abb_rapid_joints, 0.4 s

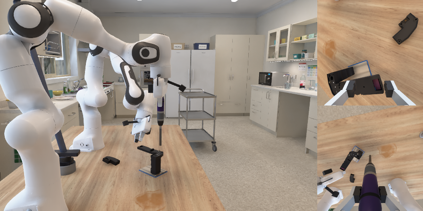R joints 0 -16 25 129 7 66 31, 479 -145 373, 0 0 -100, -17 -98 0, 30. L joints -46 10 82 152 50 29 10, 371 72 139, -22 -49 -84, -39 84 -39, 50. Camera 425 -1118 524, 5 99 -16, 100 -5 0
T_ROB_R: MoveAbsJ [0.3,-16.2,24.7,128.6,7.4,66.5,31.1], vmax, fine, tool0;
T_ROB_R: g_MoveTo 29.9;
T_ROB_L: MoveAbsJ [-46.3,10.2,81.9,152.2,49.7,29.0,10.2], vmax, fine, tool0;
T_ROB_L: g_MoveTo 49.6;

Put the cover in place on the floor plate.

T_ROB_R: MoveAbsJ [0.3,-16.2,24.9,128.3,7.3,66.6,31.3], vmax, fine, tool0;
T_ROB_R: g_MoveTo 0.4;
T_ROB_L: MoveAbsJ [-41.1,-0.1,88.4,157.0,34.5,29.6,9.2], vmax, fine, tool0;
